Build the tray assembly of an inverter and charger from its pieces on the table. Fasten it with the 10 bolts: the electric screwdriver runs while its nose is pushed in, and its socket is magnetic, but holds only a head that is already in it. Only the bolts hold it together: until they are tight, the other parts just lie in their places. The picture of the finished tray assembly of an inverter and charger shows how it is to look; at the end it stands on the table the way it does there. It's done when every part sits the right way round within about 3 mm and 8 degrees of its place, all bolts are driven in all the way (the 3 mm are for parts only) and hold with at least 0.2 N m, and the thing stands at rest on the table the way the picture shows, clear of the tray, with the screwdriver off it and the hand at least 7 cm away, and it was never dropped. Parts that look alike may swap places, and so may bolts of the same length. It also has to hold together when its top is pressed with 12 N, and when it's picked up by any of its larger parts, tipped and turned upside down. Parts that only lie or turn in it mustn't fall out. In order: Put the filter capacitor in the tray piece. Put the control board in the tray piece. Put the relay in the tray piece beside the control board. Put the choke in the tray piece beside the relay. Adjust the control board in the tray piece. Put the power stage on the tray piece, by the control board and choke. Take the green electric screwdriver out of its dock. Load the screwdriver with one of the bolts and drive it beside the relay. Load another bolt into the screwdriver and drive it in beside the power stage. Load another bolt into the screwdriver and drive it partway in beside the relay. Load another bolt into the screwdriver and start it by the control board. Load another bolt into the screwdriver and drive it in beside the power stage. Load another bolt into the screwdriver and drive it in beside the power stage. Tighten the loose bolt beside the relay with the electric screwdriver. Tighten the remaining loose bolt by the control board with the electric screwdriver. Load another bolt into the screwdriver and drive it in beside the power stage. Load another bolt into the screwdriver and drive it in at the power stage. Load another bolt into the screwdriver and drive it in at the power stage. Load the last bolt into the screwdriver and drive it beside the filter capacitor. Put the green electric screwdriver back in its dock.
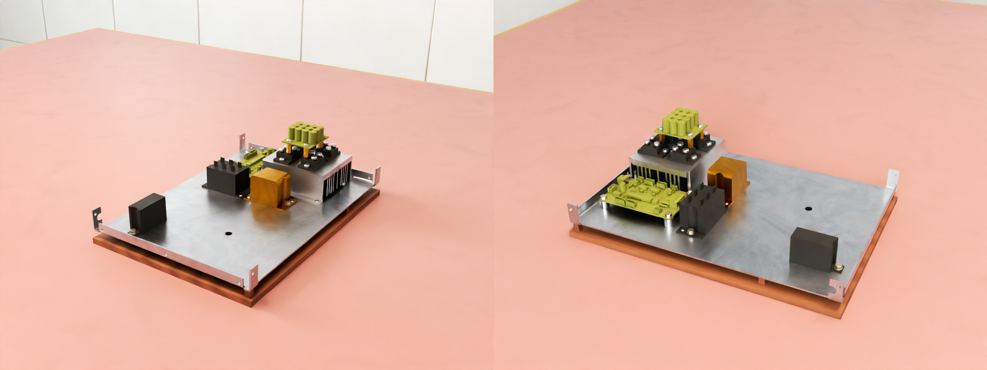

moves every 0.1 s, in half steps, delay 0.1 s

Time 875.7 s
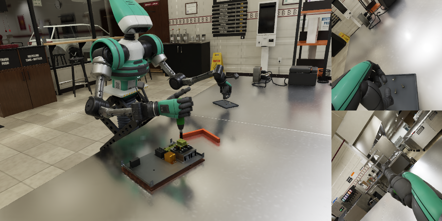C518 R521562478588494548547488413000t566595580i522546577m505544576r489541575l471545575e408583534 L591608617499600499442499419004t517467606i518438608m506457574r490460566l479461559e515582653

hold
R498502502
hold
R500502500
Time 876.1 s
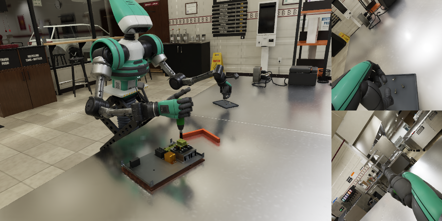C518 R521563478588494548547488413000t566595580i522546577m505544576r489541575l471545575e408583535 L591608617499600499442499419004t517467606i518438608m506457574r490460566l479461559e515582653

R500502500
R500502500
R500502502
hold
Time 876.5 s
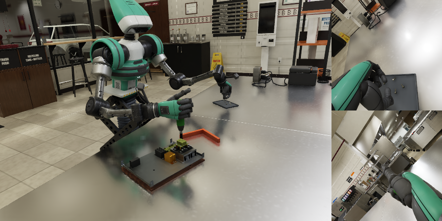C518 R521564478588494548547488413000t566595580i522546577m505544576r489541575l471545575e409584535 L591608617499600499442499419004t517467606i518438608m506457574r490460566l479461559e515582653

R500502500
R500502500
R500498500
hold
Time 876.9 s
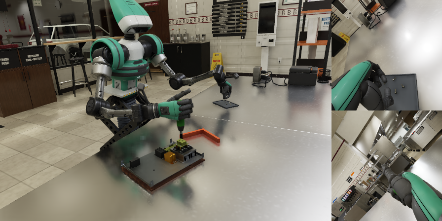C518 R521564478588495548547488413000t566595580i522546577m505544576r489541575l471545575e409584535 L591608617500600499442499419004t517467606i518438608m506457574r490460566l479461559e515582653

hold
hold
hold
hold
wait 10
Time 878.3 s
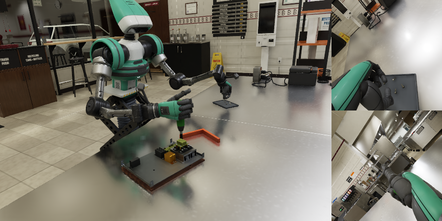C518 R521564478588494548547488413000t566595580i522546577m505544576r489541575l471545575e409584535 L591608617500600499442499419004t517467606i518438608m506457574r490460566l479461559e515582653

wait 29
R500496502
R500494500
R498492500
hold
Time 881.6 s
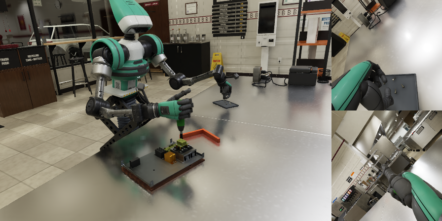C518 R521564478588494548547488413000t566595580i522546577m505544576r489541575l471545575e409584535 L591608617499600499442499419004t517467606i518438608m506457574r490460566l479461559e515582653

hold
hold
R500500500
R500502500
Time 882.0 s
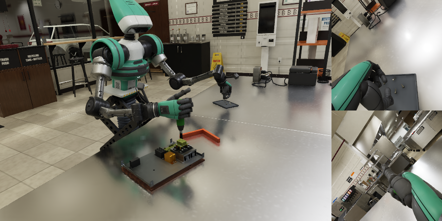C518 R521563478588494548547488413000t566595580i522546577m505544576r489541575l471545575e409584535 L591608617500600499442499419004t517467606i518438608m506457574r490460566l479461559e515582653

R500502502
R500502502
R500502502
R500498500
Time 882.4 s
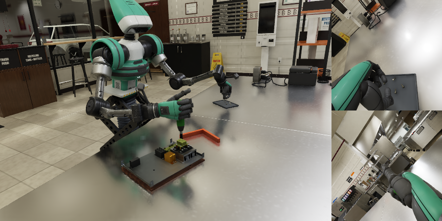C518 R521564478588495548547488413000t566595580i522546577m505544576r489541575l471545575e409584535 L591608617500600499442499419004t517467606i518438608m506457574r490460566l479461559e515582653

hold
hold
hold
hold
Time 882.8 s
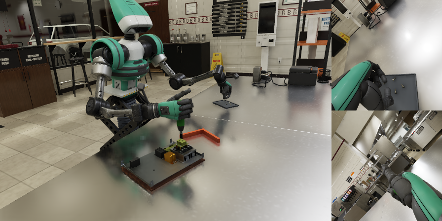C518 R521564478588495548547488413000t566595580i522546577m505544576r489541575l471545575e409584535 L591608617500600499442499419004t517467606i518438608m506457574r490460566l479461559e515582653

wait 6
R500494500
hold
hold
hold
R500498502
hold
R498500502
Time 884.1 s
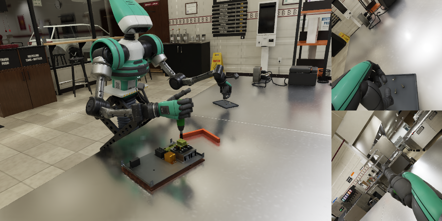C518 R521563478588494548547488413000t566595580i522546577m505544576r489541575l471545575e409584535 L591608617500600499442499419004t517467606i518438608m506457574r490460566l479461559e515582653

R498502502
R500502502
R500502500
R500502500500500502500
